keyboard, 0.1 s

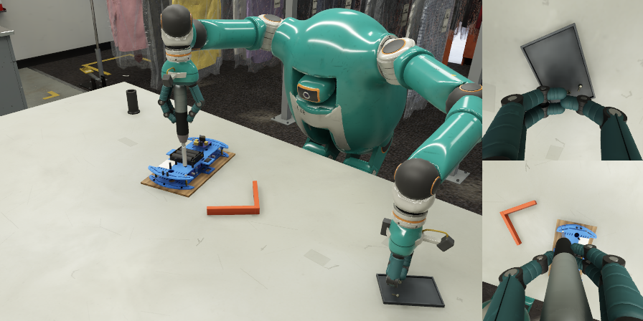R -150 434 1033, -1 100 0, -97 -1 22, 21, tips 0 -19 145, 12 20 146, -12 18 146. L 303 630 659, 0 100 1, -48 1 -88, 0, tips 0 6 129, 12 -3 130, -12 -3 130. Base. Camera 651, 0 48 88, 100 0 0

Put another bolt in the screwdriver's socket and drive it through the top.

R> d1 x15 L> r1
